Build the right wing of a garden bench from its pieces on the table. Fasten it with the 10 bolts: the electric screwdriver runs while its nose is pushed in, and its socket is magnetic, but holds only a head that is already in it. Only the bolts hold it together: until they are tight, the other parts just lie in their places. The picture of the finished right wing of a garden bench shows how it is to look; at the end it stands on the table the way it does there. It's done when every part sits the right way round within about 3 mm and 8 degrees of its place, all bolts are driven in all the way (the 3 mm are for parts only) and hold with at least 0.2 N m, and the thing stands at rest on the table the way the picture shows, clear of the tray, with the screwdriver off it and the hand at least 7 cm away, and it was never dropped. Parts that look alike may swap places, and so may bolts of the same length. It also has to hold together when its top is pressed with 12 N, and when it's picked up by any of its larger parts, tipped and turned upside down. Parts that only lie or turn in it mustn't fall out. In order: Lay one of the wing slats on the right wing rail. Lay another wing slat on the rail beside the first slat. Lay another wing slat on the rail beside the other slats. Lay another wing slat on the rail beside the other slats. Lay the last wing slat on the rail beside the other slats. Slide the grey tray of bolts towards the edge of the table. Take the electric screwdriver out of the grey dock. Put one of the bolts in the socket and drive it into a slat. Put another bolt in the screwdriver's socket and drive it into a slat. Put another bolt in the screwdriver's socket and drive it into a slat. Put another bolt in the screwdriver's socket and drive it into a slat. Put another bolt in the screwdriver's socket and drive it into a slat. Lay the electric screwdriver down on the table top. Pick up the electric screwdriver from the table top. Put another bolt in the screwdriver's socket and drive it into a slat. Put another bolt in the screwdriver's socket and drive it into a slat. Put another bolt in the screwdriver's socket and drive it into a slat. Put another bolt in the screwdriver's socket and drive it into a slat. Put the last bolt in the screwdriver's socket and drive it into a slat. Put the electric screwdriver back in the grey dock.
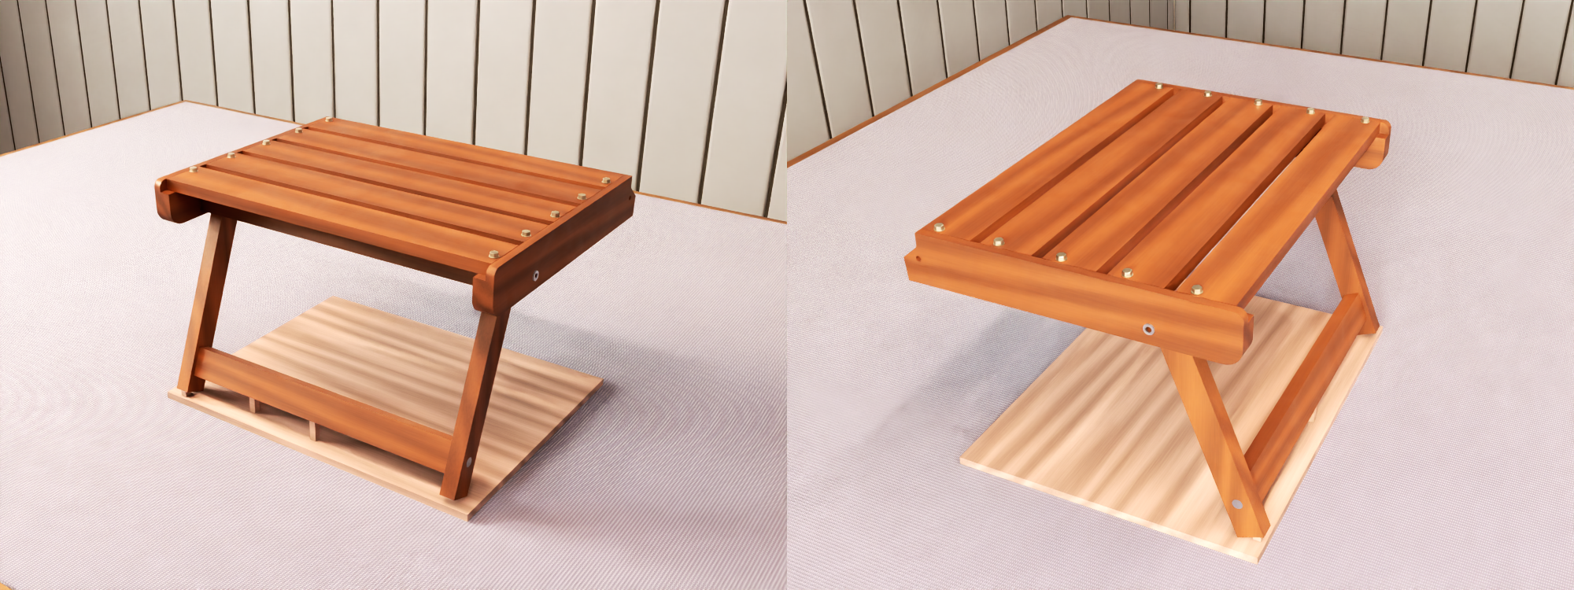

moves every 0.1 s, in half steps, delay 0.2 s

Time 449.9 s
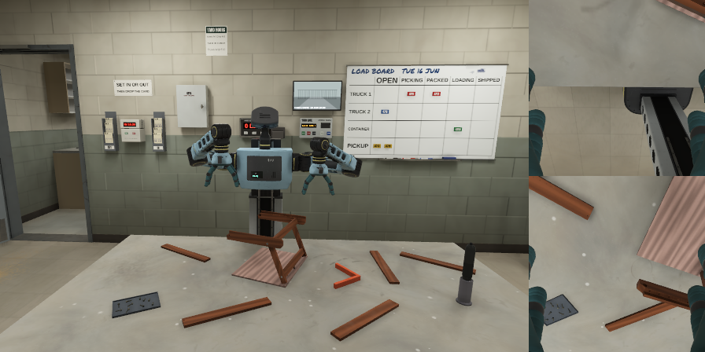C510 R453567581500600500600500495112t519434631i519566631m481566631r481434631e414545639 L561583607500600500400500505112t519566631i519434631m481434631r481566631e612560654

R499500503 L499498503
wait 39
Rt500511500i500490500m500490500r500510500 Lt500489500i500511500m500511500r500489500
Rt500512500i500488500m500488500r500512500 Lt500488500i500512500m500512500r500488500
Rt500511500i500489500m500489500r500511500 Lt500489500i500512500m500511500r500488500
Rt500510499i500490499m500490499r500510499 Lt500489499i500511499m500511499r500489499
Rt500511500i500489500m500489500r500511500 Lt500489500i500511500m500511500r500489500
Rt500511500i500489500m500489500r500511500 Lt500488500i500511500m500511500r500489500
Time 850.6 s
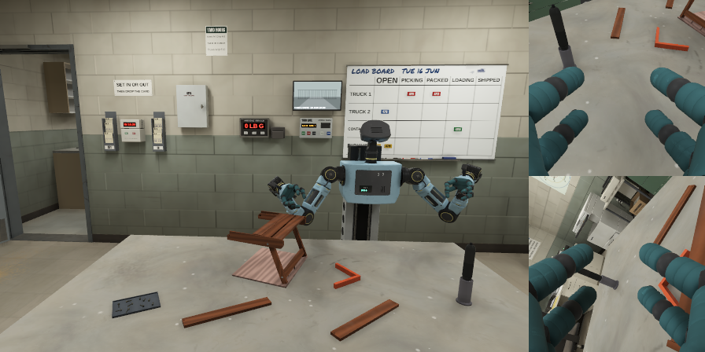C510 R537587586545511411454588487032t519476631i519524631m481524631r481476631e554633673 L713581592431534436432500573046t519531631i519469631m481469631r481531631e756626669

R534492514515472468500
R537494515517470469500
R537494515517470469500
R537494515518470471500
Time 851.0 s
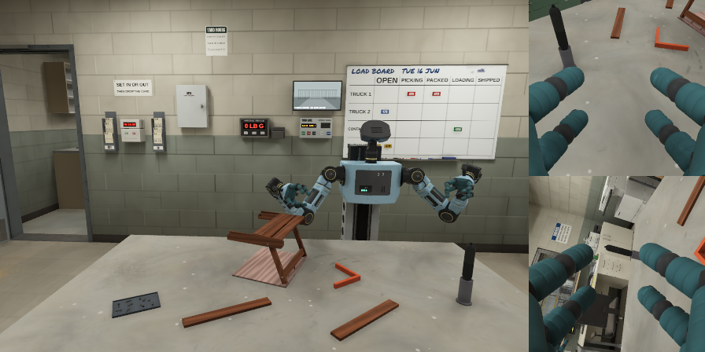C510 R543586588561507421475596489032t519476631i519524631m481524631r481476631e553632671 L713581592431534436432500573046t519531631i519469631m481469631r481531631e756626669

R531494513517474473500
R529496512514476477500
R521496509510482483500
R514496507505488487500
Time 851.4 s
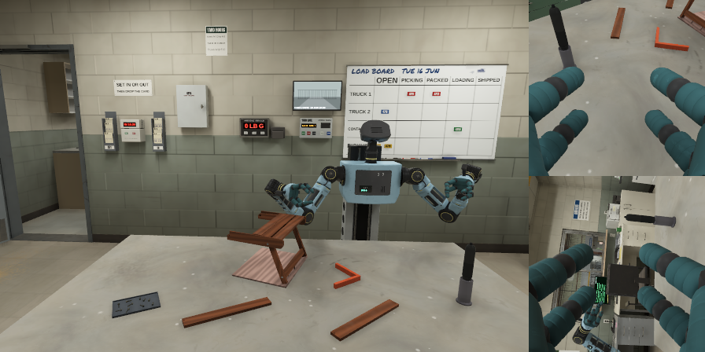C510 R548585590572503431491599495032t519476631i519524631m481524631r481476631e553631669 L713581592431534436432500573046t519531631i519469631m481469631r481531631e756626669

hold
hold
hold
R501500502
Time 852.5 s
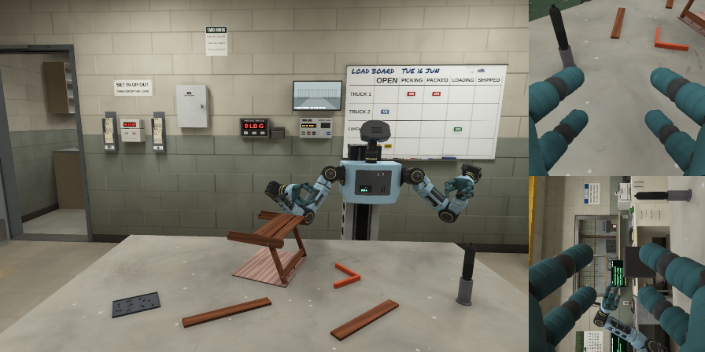C510 R551584591578500438500600500032t519476631i519524631m481524631r481476631e552631668 L713581592431534436432499573046t519531631i519469631m481469631r481531631e754626670

B495460516
B495452519
B494446521
B494440523
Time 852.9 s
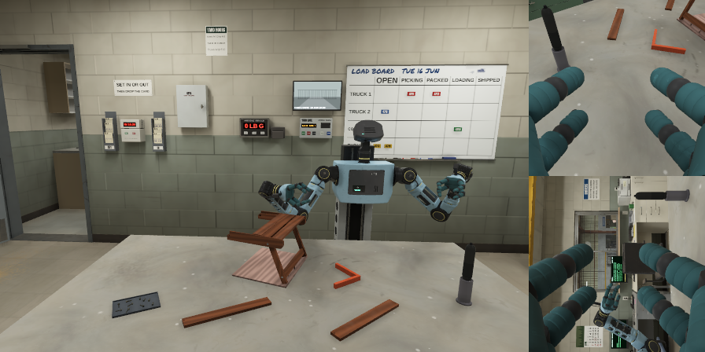C510 R541585590581500441500600500032t519476631i519524631m481524631r481476631e537631666 L703581598434534433429500570046t519531631i519469631m481469631r481531631e739626677

B494436525
B493434526
B493433526
B493433526
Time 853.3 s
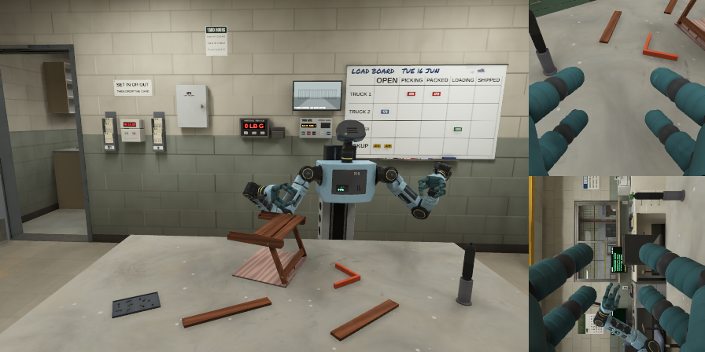C510 R523585586585500447500600500032t519476631i519524631m481524631r481476631e513631661 L684581605439534429424500565046t519531631i519469631m481469631r481531631e714626688

B493435525
B494439524
B495445522
B495451519
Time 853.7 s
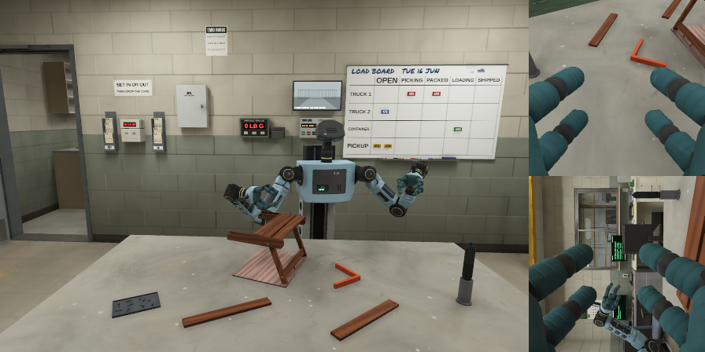C510 R504585580589500454500600500032t519476631i519524631m481524631r481476631e488631654 L662581612444534424419500559046t519531631i519469631m481469631r481531631e687626696

B495459516
B496467513
B497477509
B498487505
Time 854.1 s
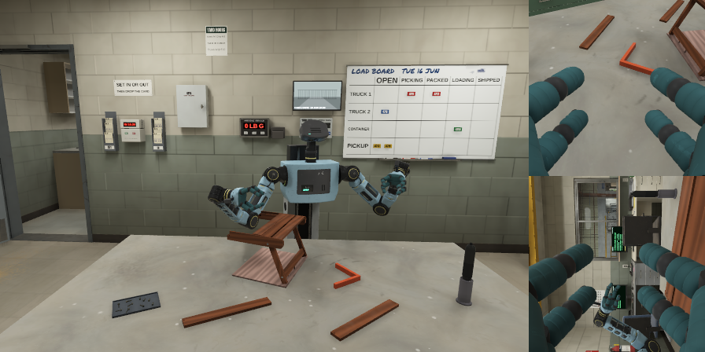C510 R492585575591500459500600500032t519476631i519524631m481524631r481476631e476631650 L649581615448534421416500555046t519531631i519469631m481469631r481531631e672626700

hold
hold
hold
hold
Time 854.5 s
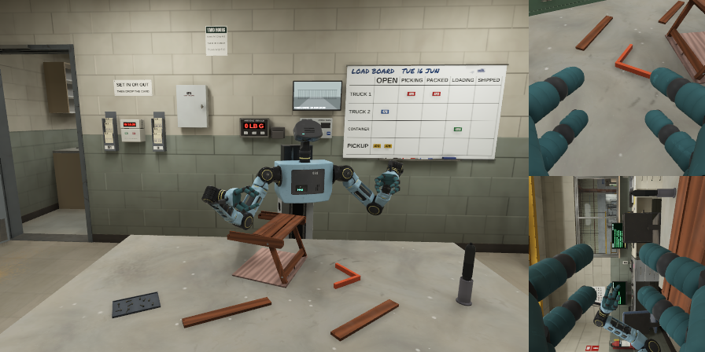C510 R488585574592500460500600500032t519476631i519524631m481524631r481476631e470631648 L644581616450534421415500553046t519531631i519469631m481469631r481531631e665626702

hold
hold
hold
hold
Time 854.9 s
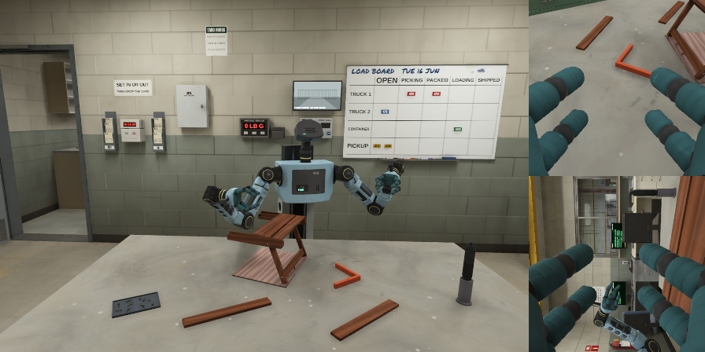C510 R488585574592500460500600500032t519476631i519524631m481524631r481476631e470631648 L644581616450534421415500553046t519531631i519469631m481469631r481531631e665626702

hold
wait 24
R499502503
R499512503
R496528502
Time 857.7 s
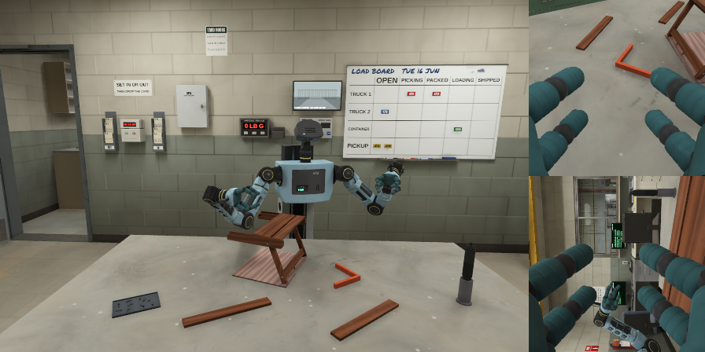C510 R488585574592500460500600500032t519476631i519524631m481524631r481476631e470631648 L644581616450534421415500553046t519531631i519469631m481469631r481531631e665626702

R494548502
R494566500
R498580501
R506580498
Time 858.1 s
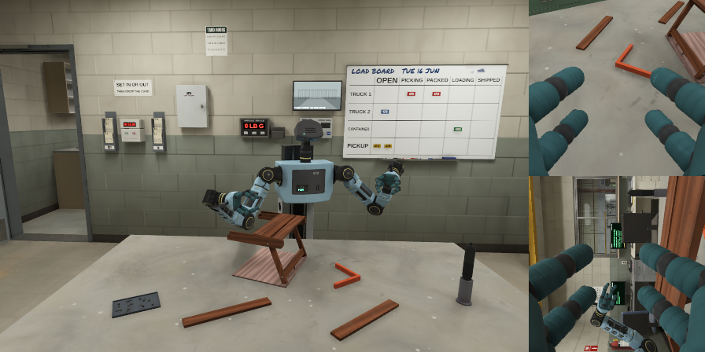C510 R487592574592500460500600500032t519476631i519524631m481524631r481476631e471633651 L644581616450534421415500553046t519531631i519469631m481469631r481531631e665626702

R515570494
R524556490
R528540488
R526528489
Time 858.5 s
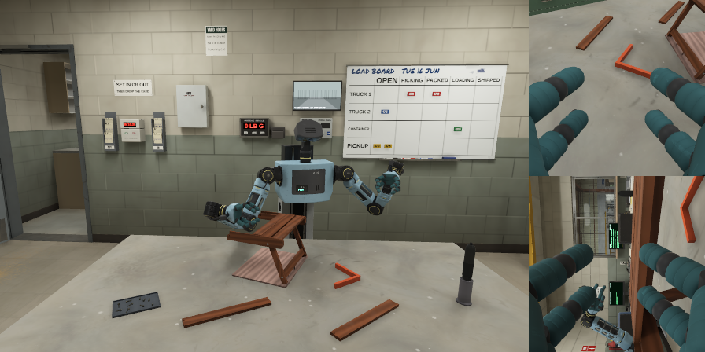C510 R489603573592499460501600500032t519476631i519524631m481524631r481476631e474636654 L644581616450534421415500553046t519531631i519469631m481469631r481531631e665626702

R519518494
R514512496
hold
hold
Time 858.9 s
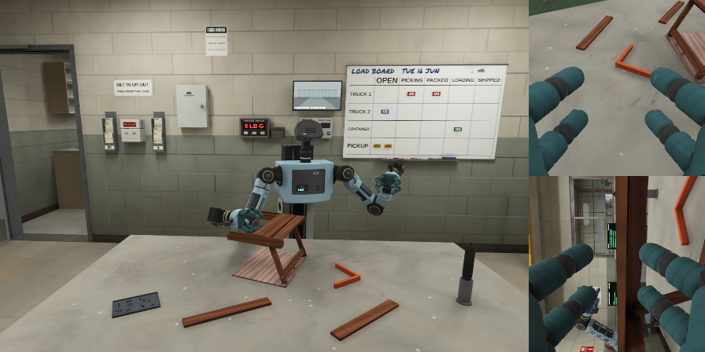C510 R493609571592499460500600500032t519476631i519524631m481524631r481476631e477638655 L644581616450534421415500553046t519531631i519469631m481469631r481531631e665626702

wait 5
R501498502
R504498500
R510498498
R519498494
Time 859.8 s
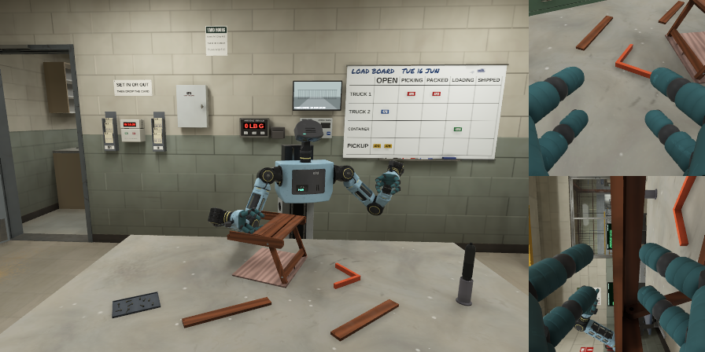C510 R494609570592500460500600500032t519476631i519524631m481524631r481476631e477638655 L644581616450534421415500553046t519531631i519469631m481469631r481531631e665626702

R525498492502500499500
R528498490
R528498488
R528498488
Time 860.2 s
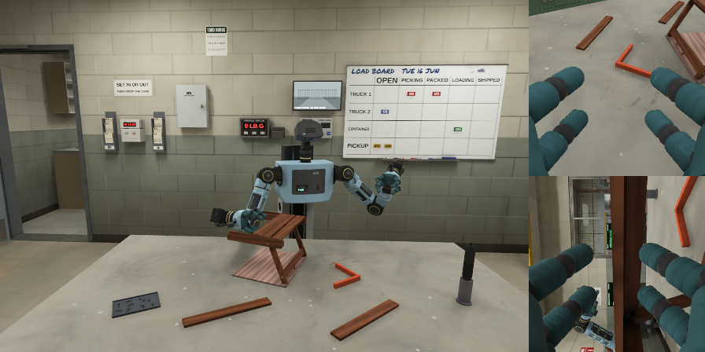C510 R497609569592500460500600500032t519476631i519524631m481524631r481476631e479638654 L644581616450534421415500553046t519531631i519469631m481469631r481531631e665626702

R527498491
R521498493
R515500494
R507500497
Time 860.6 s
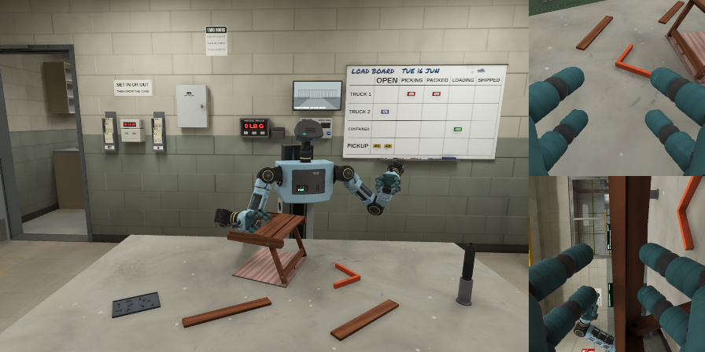C510 R502609567592500460500600501032t519476631i519524631m481524631r481476631e481638654 L644581616450534421415500553046t519531631i519469631m481469631r481531631e665626702

hold
hold
Rt500504500i500495500m500496500r500505500
hold
Rt500504500i500495500r500505500
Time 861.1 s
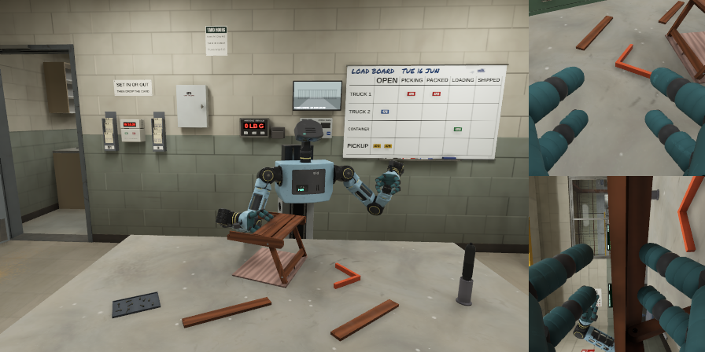C510 R503609566592500460500600501031t519476631i519523631m481524631r481476631e481638653 L644581616450534421415500553046t519531631i519469631m481469631r481531631e665626702

Rt500504500i500495500m500496500r500505500
Rt500504500i500495500m500496500r500505500
Rt500504500i500495500r500505500
Rt500504500i500495500m500496500r500505500
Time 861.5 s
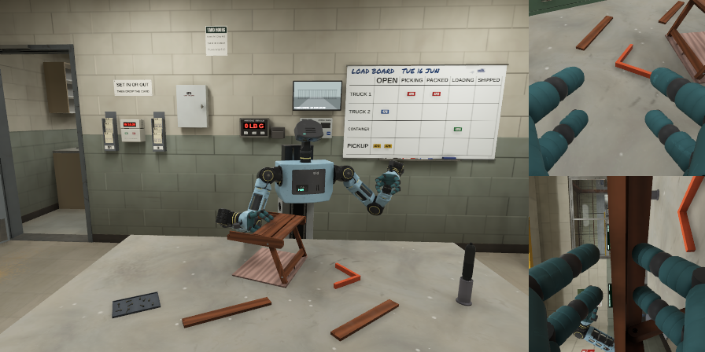C510 R503609566592500460500600501019t519482631i519517631m481519631r481482631e481638653 L644581616450534421415500553046t519531631i519469631m481469631r481531631e665626702

Rt500504500i500495500m500496500r500505500
Rt500504500i500495500r500505500
Rt500504500i500495500m500496500r500505500
Rt500504500i500501500m500496501r500505500
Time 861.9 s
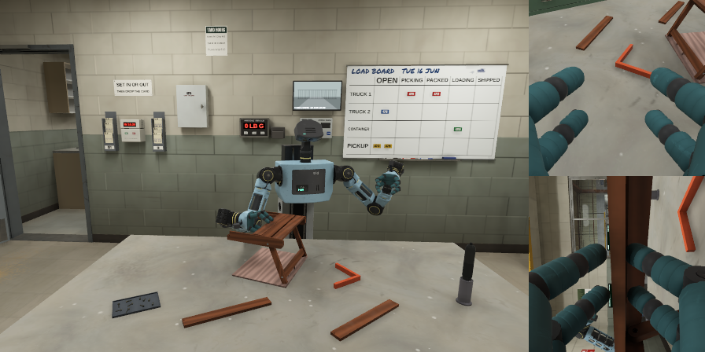C510 R503609566592500460500600501009t519487631i519512631m481515631r481488631e481638653 L644581616450534421415500553046t519531631i519469631m481469631r481531631e665626702

Rt500504501i500501500r500501500
Rt500499500m500496500
Rt500502499i500491497m500495498r500506498
Rt500507496i500483493m500487494r500514494
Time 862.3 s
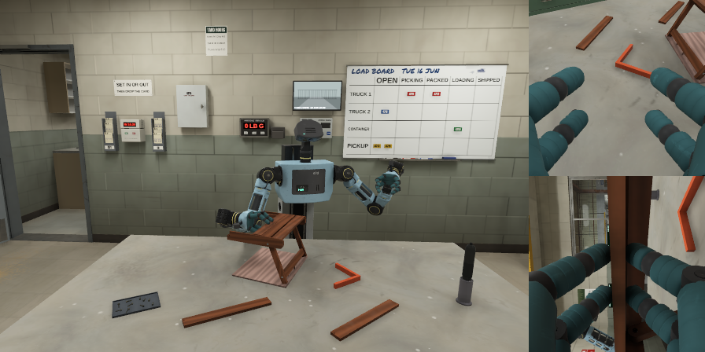C510 R503609566592500460501600501007t519489632i519513632m481513632r481490632e481638653 L644581616450534421415500553046t519531631i519469631m481469631r481531631e665626702

Rt500513494i500479490m500482491r500520490
Rm500482491r500520490
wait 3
R499498503
R499496503
hold
R499494503
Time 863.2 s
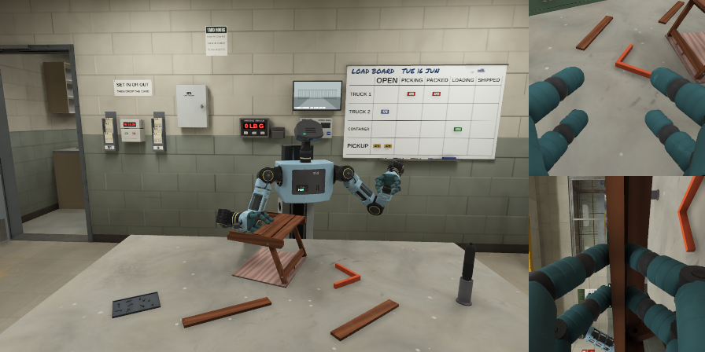C510 R503609566592500460501600501004t519490630i519510631m481511631r481491631e481638653 L644581616450534421415500553046t519531631i519469631m481469631r481531631e665626702

R499494503
R499492503
hold
R497496503
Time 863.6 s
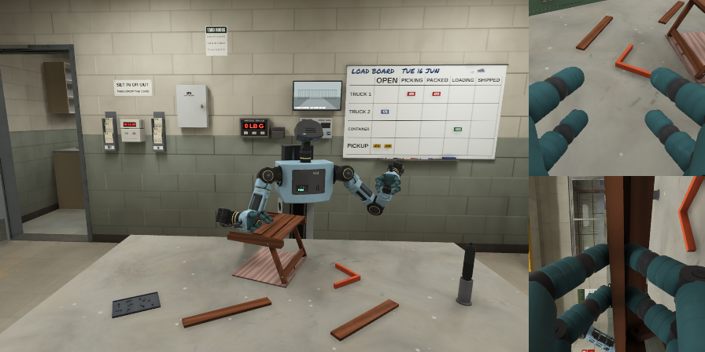C510 R503608566592500460500600501004t519490630i519510631m481511631r481491631e481638653 L644581616450534421415500553046t519531631i519469631m481469631r481531631e665626702

R495498504
R493498505
R493498505
R493498505m500482491
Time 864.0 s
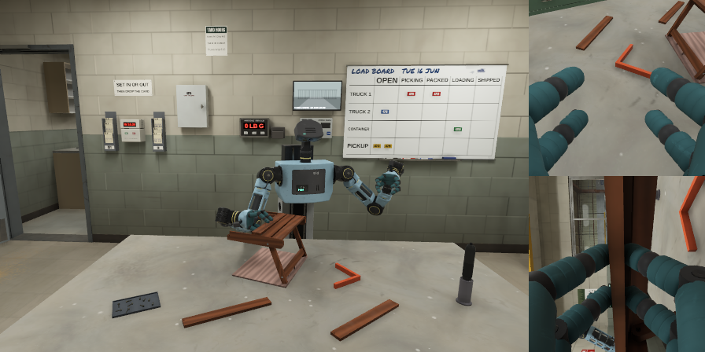C510 R502608567592500460500600501004t519490630i519510631m481511631r481491631e481638653 L644581616450534421415500553046t519531631i519469631m481469631r481531631e665626702

Rt500511495
R495500504
R495502504
Ri500484492
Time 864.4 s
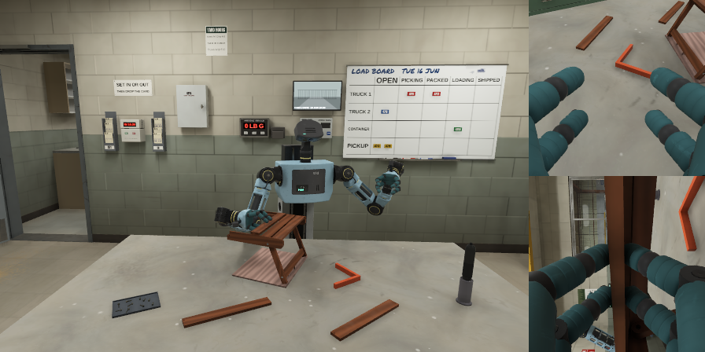C510 R501607567592500460500600501002t519491630i519509631m481510630r481492631e480638653 L644581616450534421415500553046t519531631i519469631m481469631r481531631e665626702

R499502503
R499502503i500484492
R501504502
hold
